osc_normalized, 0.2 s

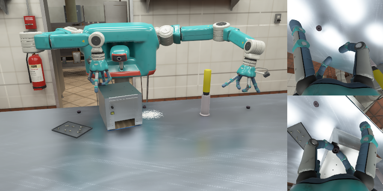R 380 -112 912, -1 -1 -100, 19 98 -1, 13, tips 0 -14 111, 77 0 121, 0 12 110, -77 0 121. L 435 572 862, 0 -19 -98, 100 -3 1, 28, tips 0 21 111, 92 0 112, 0 -20 111, -95 0 109. Base. Camera 1452 -34 1229, -94 11 -33, 13 99 -2

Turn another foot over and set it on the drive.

[0.000, 0.000, 0.000, 0.000, 0.000, 0.000, 1.00, 0.000, 0.000, 0.000, 0.000, 0.000, 0.000, 0.000, 0.000, 0.000, 0.000, 0.000, 0.000, 0.001, 0.176, -0.223, 0.159, 0.015, 0.170, 0.55, 0.000, 0.000, 0.000, 0.000, 0.000, 0.000, 0.000, 0.000, 0.000, 0.000, 0.000, 0.000, 0.000, 0.000, 0.000]
